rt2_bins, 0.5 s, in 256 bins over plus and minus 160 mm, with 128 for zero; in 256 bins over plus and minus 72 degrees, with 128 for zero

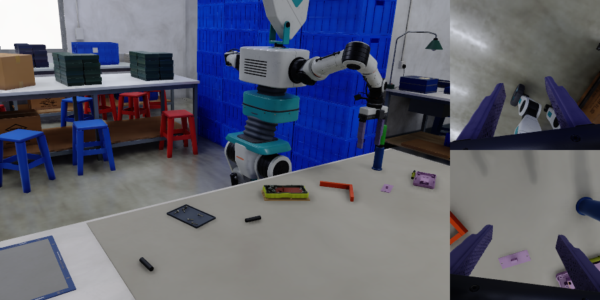R 233 -451 920, 0 0 -100, 100 -5 0, 102. L 390 331 1007, 0 0 -100, 57 -82 0, 64. Base. Camera -1211 -1449 1401, 54 79 -31, 83 -56 3

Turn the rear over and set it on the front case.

0 104 48 145 128 128 122 52 128 128 128 128 128 128 127 128 128 128
